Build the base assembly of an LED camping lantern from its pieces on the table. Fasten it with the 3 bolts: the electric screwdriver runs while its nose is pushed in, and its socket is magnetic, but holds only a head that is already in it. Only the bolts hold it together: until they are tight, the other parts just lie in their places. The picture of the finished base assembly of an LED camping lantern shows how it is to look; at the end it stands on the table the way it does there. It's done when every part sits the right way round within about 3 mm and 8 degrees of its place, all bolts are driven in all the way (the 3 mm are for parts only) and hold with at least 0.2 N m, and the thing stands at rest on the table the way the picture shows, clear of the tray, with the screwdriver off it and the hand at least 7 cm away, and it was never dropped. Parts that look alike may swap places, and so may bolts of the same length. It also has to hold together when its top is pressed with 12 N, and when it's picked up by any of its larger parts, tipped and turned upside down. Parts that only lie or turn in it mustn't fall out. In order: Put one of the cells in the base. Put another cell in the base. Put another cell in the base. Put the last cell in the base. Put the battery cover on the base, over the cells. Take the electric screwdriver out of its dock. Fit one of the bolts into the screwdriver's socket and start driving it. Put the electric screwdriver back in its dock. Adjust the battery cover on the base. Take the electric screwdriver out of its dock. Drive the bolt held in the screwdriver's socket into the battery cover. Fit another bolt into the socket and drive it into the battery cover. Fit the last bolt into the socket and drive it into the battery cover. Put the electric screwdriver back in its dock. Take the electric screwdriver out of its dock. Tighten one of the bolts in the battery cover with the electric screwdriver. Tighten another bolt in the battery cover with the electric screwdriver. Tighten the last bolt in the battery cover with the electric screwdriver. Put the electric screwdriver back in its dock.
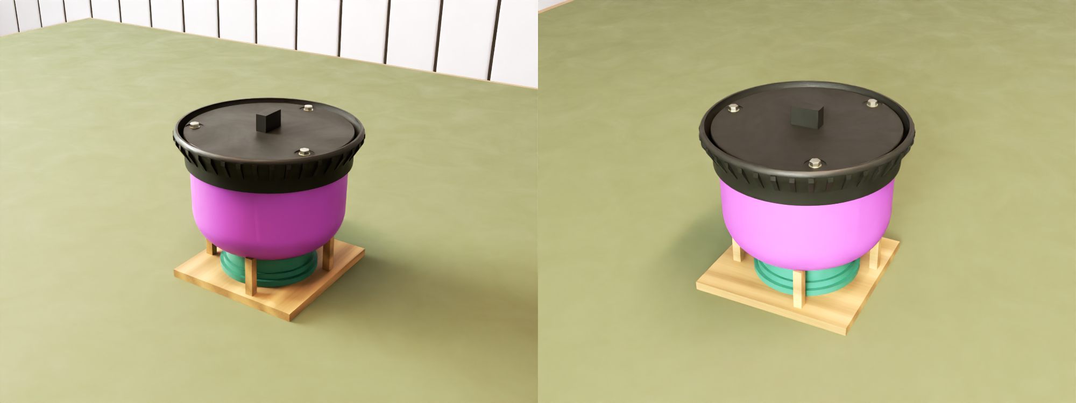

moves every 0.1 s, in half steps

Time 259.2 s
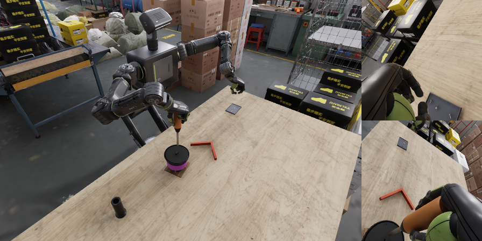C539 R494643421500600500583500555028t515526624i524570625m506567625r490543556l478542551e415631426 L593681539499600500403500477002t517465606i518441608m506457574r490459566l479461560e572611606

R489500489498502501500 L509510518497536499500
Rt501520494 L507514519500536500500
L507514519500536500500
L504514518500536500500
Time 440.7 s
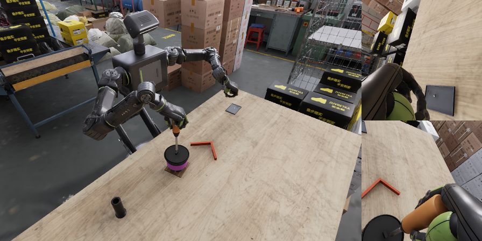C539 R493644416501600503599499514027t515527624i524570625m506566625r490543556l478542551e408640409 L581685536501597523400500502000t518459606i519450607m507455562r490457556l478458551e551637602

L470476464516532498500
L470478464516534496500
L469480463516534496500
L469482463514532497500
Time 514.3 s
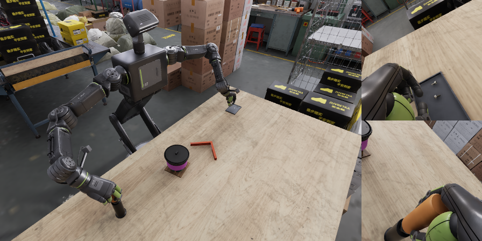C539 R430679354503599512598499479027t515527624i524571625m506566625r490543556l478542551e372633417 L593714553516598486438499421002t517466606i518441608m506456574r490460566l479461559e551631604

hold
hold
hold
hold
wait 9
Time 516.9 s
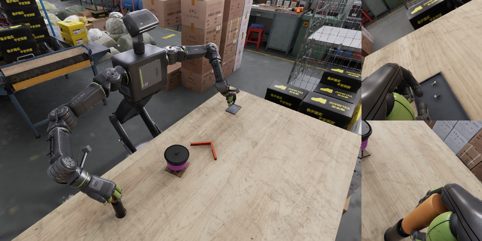C539 R430679354503599512598499479027t514527624i524571625m506566625r490543556l478542551e372633417 L593714553516598486438499421002t517466606i518441608m506456574r490460566l479461559e551631604

hold
hold
hold
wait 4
R499498503t502516495i499490497m500495498
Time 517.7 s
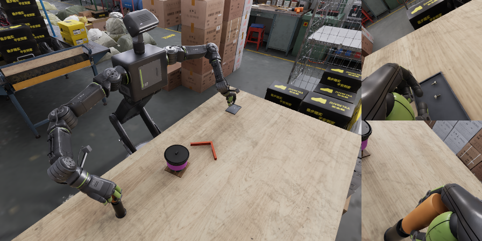C539 R430679354503599512598499479026t515527624i524571625m506566625r490543556l478542551e372634417 L593714553516598486438499421002t517466606i518441608m506456574r490460566l479461559e551631604

Rt501506498i499496499m500498499
Rt500499500i500501500m500501500
Rt500497500i500503500m500503500
Rt500496500i500505500m500505500
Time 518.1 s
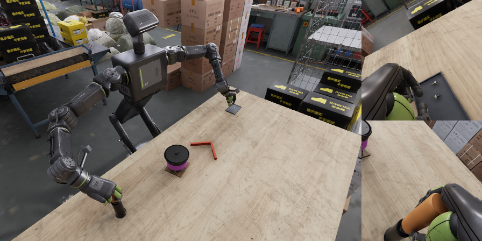C539 R430679354503599512598499479031t515524624i524573625m506568625r490543556l478542551e372634417 L593714553516598486438499421002t517466606i518441608m506456574r490460566l479461559e551631604

Rt500493500i500506500m500508500r500499502l500499501
Rt500495500i499503500m500506500r500498506l501498505
Ri500498500m500503500r500499504l500498504
Rt500495500i500502500m500505500r500497504l501498506
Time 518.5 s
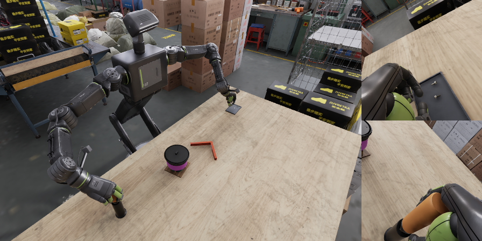C539 R430680354503599512598499479041t515519624i524576625m506575625r490541561l478540555e372634417 L593714553516598486438499421002t517466606i518441608m506456574r490460566l479461559e551631604

Rt500492500i500505500m500508500r500498504l500499504
Rm500507500l500500504
Rl500500502
Rr500501502
Ri500501500
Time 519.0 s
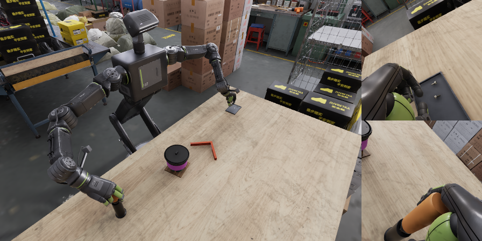C539 R430680354503599512598499479055t515512624i524582625m506582625r490539565l479539559e372634417 L593714553516598486438499421002t517466606i518441608m506456574r490460566l479461559e551631604

R499496503498500501500
R500492504494500502500
R500486506488500502500
R502486510484500504500
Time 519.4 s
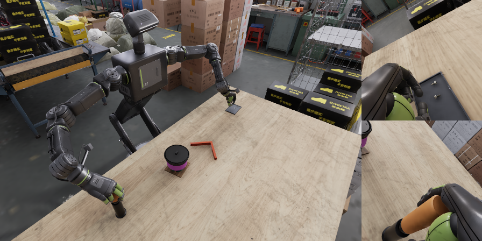C539 R430678354502600508598500479056t515511624i524582625m506582625r490540566l479539559e370632418 L593714553516598486438499421002t517466606i518441608m506456574r490460566l479461559e551631604

R505488513484500504500
R504492511490500502500
hold
hold
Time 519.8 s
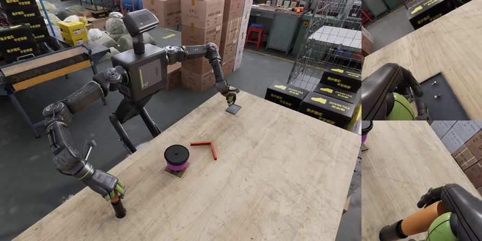C539 R431677355500600500598500479056t515511624i524582625m506582625r490540566l479539559e366631420 L593714554516598486438499421002t517466606i518441608m506456574r490460566l479461559e551631604

hold
hold
R499498503
R498500501
R496502501
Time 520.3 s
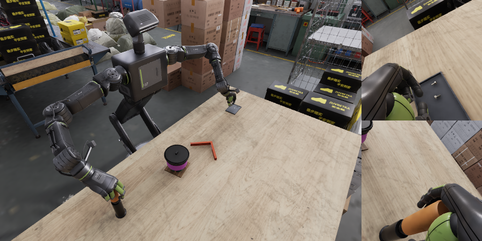C539 R431678355500600500598500479056t515511624i524582625m506582625r490540566l479539559e366631420 L593714553516598486438499421002t517466606i518441608m506456574r490460566l479461559e551631604

R496502501
R496502501
hold
hold
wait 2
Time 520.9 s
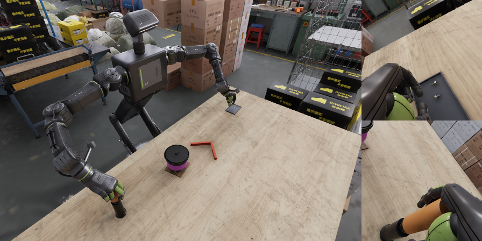C539 R430678355500600500598500479056t515511624i524582625m506582625r490540566l479539559e366631420 L593714553516598486438499421002t517466606i518441608m506456574r490460566l479461559e551631604

hold
hold
hold
hold
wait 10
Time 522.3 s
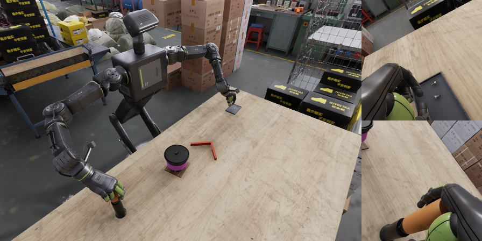C539 R430678355500600500598500479056t515511624i524582625m506582625r490540566l479539559e366631420 L593714553516598486438499421002t517466606i518441608m506456574r490460566l479461559e551631604

hold
hold
hold
hold
hold
R499498503
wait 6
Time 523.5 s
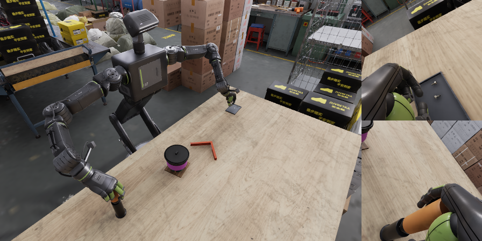C539 R430678355500600500598500479056t515511624i524582625m506582625r490540566l479539559e366631420 L593714553516598486438499421002t517466606i518441608m506456574r490460566l479461559e551631604

hold
hold
hold
hold
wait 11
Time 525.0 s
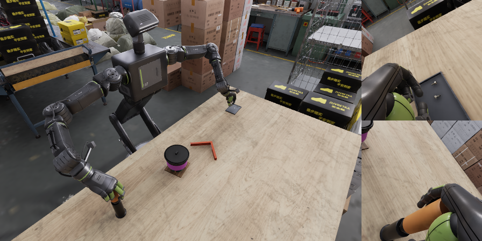C539 R430678355500600500598500479056t515511624i524582625m506582625r490540566l479539559e366631420 L593714553516598486438499421002t517466606i518441608m506456574r490460566l479461559e551631604

hold
hold
hold
hold
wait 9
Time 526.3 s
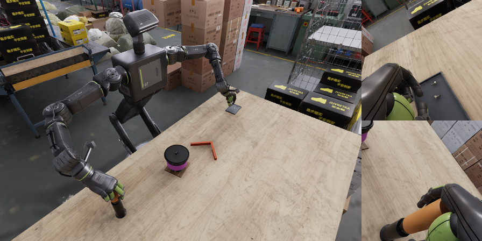C539 R430678355500600500598500479056t515511624i524582625m506582625r490540566l479539559e366631420 L593714553516598486438499421002t517466606i518441608m506456574r490460566l479461559e551631604

hold
hold
hold
hold
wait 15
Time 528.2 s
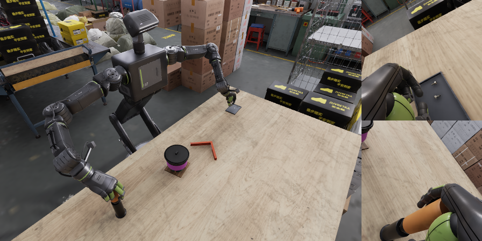C539 R430678355500600500598500479056t515511624i524582625m506582625r490540566l479539559e366631420 L593714553516598486438499421002t517466606i518441608m506456574r490460566l479461559e551631604

hold
hold
hold
hold
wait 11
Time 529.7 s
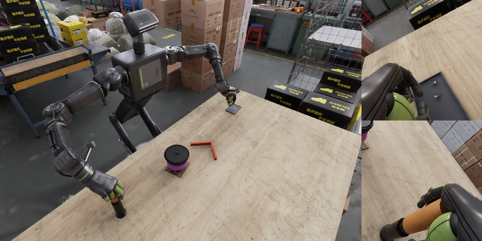C539 R430678355500600500598500479056t515511624i524582625m506582625r490540566l479539559e366631420 L593714553516598486438499421002t517466606i518441608m506456574r490460566l479461559e551631604

hold
hold
hold
hold
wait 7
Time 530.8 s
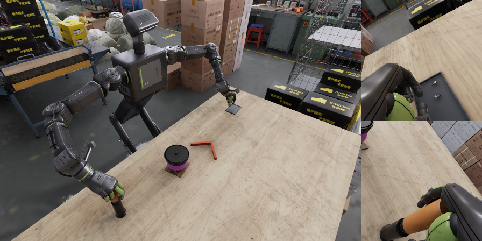C539 R430678355500600500598500479056t515511624i524582625m506582625r490540566l479539559e366631420 L593714553516598486438499421002t517466606i518441608m506456574r490460566l479461559e551631604

hold
hold
hold
hold
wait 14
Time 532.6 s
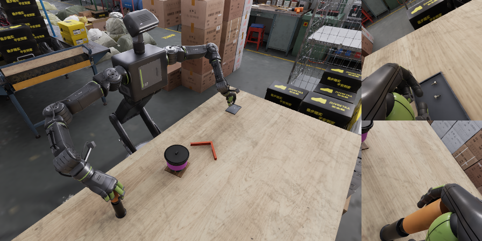C539 R430678355500600500598500479056t515511624i524582625m506582625r490540566l479539559e366631420 L593714553516598486438499421002t517466606i518441608m506456574r490460566l479461559e551631604

hold
hold
hold
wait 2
L493496494500504500500i500499500
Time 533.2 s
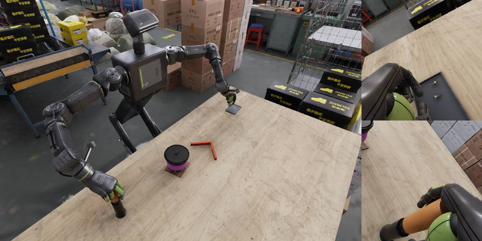C539 R430678355500600500598500479056t515511624i524582625m506582625r490540566l479539559e366631420 L593714553516598486438499421002t517466606i518441608m506456574r490460566l479461559e551631604

L483488478500516500500
L473482463501526502500t500501500
L464480449501532502500
L459480443503536501500
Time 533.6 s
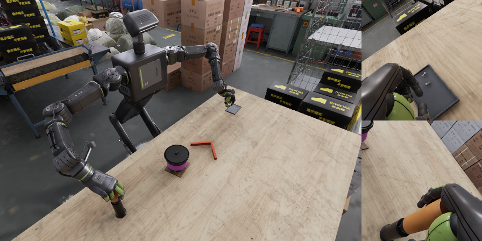C539 R430678355500600500598500479056t515511624i524582625m506582625r490540566l479539559e366631420 L586711544512598484424499435003t517466606i518440608m506456574r490460566l479461559e551631603

L459480443503538501500
L460480445501538502500t500501500i499499500
L461482446501536502500e508492482
L460482445503536501500i500499500
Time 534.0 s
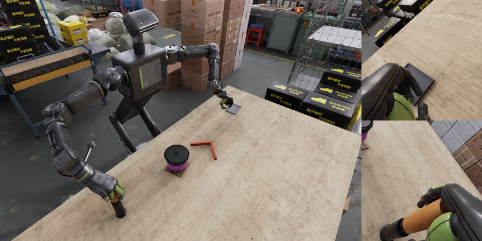C539 R430678355500600500598500479056t515511624i524582625m506582625r490540566l479539559e366631420 L578707532506598484409499459005t517467606i518439608m506456574r490460566l479461559e553630600

L461482442503538501500
L463482441501538502500t500501500
L464482443501536502500
L464482445502536499500i499499499e512490470
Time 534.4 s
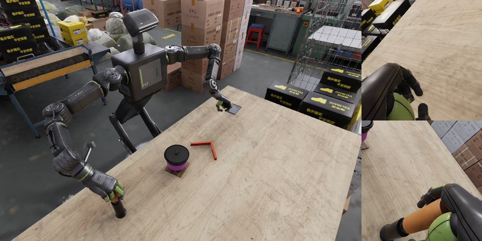C539 R430679355500600500598500479056t515511624i524582625m506582625r490540566l479539559e366630420 L569704519501599485401499486005t517468606i518439608m506456574r490460566l479461559e555629595

Re500502500 L462480444502538499500
L457480443502538499500t501501500i500498500
L458480445502536499500t500501500
L459484447503536501500
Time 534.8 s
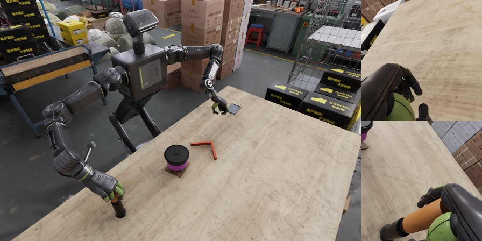C539 R430679355500600500598500479056t515511624i524582625m506582625r490540566l479539559e366631420 L560700506498599487401500514007t518469606i518437608m506456574r490460566l479461559e558627587

L457478448503538501500
L458480450502538499500t500501500
L459480449500536500500
L462480444500536500500i499499500
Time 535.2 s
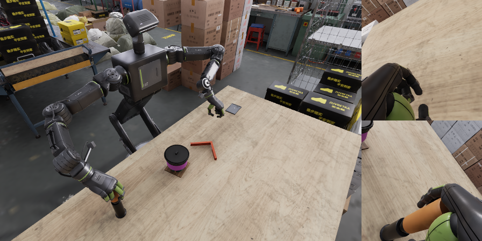C539 R430679355500600500598500479056t515511624i524582625m506582625r490540566l479539559e365631420 L552696496495599489407499538008t517469606i518437608m506456574r490460566l479461559e559625579

L463480441502536499500e504484454
L462480444502538499500t500501500
L460478445501538497500
L460478445501536497500i500499500
